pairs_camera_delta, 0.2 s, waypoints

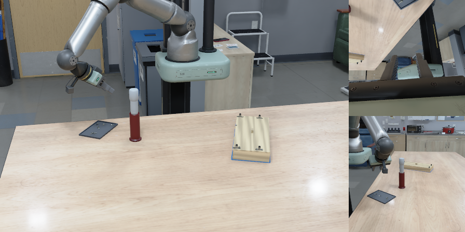R -266 -107 1797, 55 43 72, -67 -29 69, 36. Base. Camera 771, 0 -92 -39

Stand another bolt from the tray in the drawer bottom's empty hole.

position x=-2 y=+14 z=+6 rotation rx=+2.0 ry=+8.7 rz=+1.2
